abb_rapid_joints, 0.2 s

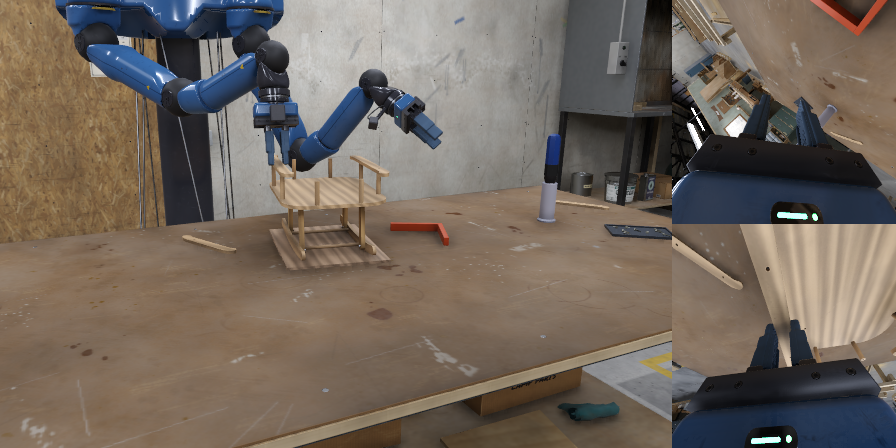R joints -41 62 52 -9 -103 39, 616 207 209, 23 0 -97, 1 100 0, 20. L joints 40 25 112 1 -81 44, 552 607 237, 63 52 -57, -76 29 -57, 38. Torso joints 568. Base. Camera 1872 25 406, -94 23 -26, 24 97 0
T_ROB_R: MoveAbsJ [-41.2,61.7,52.0,-9.2,-103.2,39.1], vmax, fine, tool0;
T_ROB_R: g_MoveTo 20.2;
T_ROB_L: MoveAbsJ [40.0,24.7,112.5,0.7,-81.4,44.2], vmax, fine, tool0;
T_ROB_L: g_MoveTo 38.2;
Set_torso [567.7];
Set_base [0.0,0.0,0.0];

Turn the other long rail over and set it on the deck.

T_ROB_R: MoveAbsJ [-41.2,61.6,52.1,-9.2,-103.1,39.1], vmax, fine, tool0;
T_ROB_R: g_MoveTo 0.3;
Set_base [-0.1,0.2,0.0];
